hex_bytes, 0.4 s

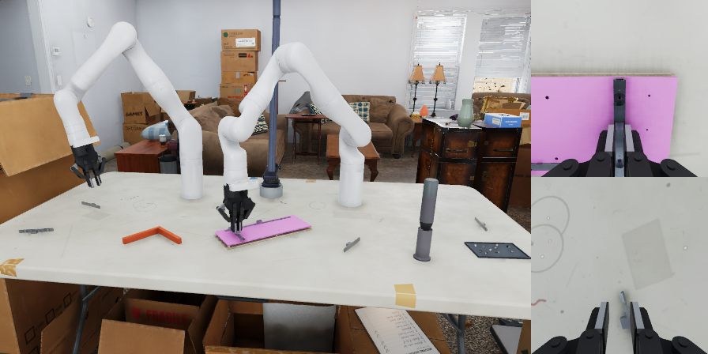R -654 424 1416, 22 97 -3, -69 13 -71, 20. L -92 492 1147, 0 100 0, -88 0 -48, 6. Camera 542, 0 28 96, 100 0 0

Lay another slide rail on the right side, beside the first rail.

45B8908ED6EC634567C3D7FF801800800800800FFF
